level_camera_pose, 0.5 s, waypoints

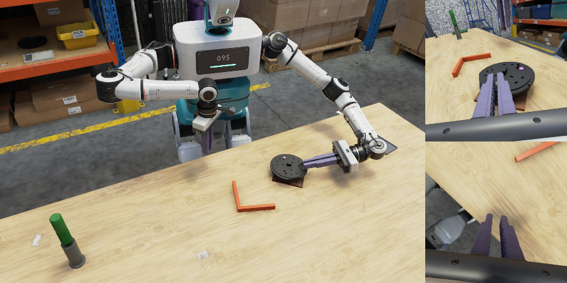R -20 819 917, -1 100 3, -45 2 -89, 15. L 349 863 879, -97 23 -7, -7 1 100, 6. Base. Camera 927, 0 65 76, 100 0 0
R495705479499600503455502411015 L587716470403523493493501600006 B500500500

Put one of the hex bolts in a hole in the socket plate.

L587717470403523493493501600000
